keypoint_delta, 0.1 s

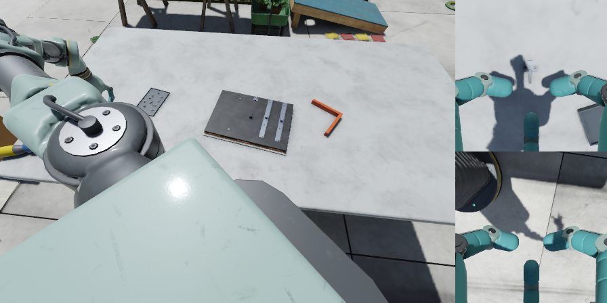R 499 355 -99, 0 100 -1, 87 0 -49, 30, tips 0 -23 133, 20 12 133, -20 12 132. L -485 592 562, 1 100 0, 23 0 97, 44, tips 0 30 133, 26 -15 133, -26 -15 133. Base. Head 50 59. Camera 1385, 0 85 52, 100 0 0

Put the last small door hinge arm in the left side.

R500500500504500498496500502t500500500i500500500m500500500 L500502500498499496501499504t500500500i500501499m500500500 B500500500
